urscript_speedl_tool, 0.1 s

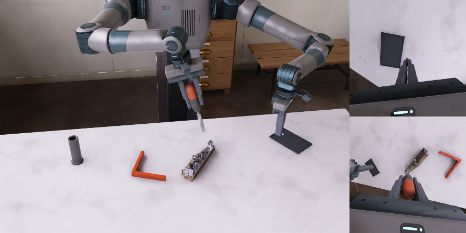R 68 771 1199, 27 96 4, -96 27 -4, 35. L 412 952 1263, 0 100 0, -52 0 -85, 4. Base. Camera 1032, 0 57 82, 100 1 0

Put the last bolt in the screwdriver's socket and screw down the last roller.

speedl(in_tool([0.000, 0.000, 0.000, 0.00, 0.00, 0.00]), a=5) # right
rq_move(205) # right
speedl(in_tool([-0.062, 0.099, -0.030, -0.01, 0.06, 1.29]), a=5) # left
rq_move(255) # left
set_base([0.000, 0.000, 0.00])
